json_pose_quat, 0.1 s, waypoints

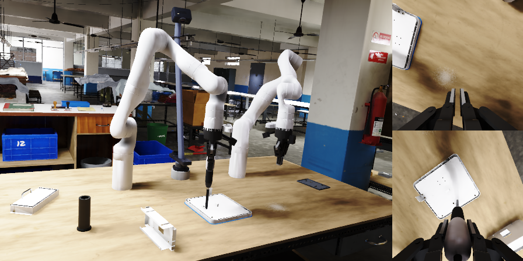R 425 -84 206, 0 0 -100, 87 -50 0, 34. L 420 287 201, 0 0 -100, -42 91 0, 8. Camera 1456 -725 551, -86 47 -18, 47 88 8
{"right": {"position": [0.425, -0.084, 0.206], "rotation": [0.001, -0.867, -0.499, -0.003], "gripper": 0.034}, "left": {"position": [0.420, 0.287, 0.201], "rotation": [0.002, 0.217, -0.976, 0.000], "gripper": 0.008}}

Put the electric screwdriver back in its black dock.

{"right": {"position": [0.425, -0.084, 0.236], "rotation": [-0.003, -0.868, -0.496, -0.002], "gripper": 0.000}, "left": {"position": [0.420, 0.287, 0.202], "rotation": [0.003, 0.218, -0.976, 0.000]}}
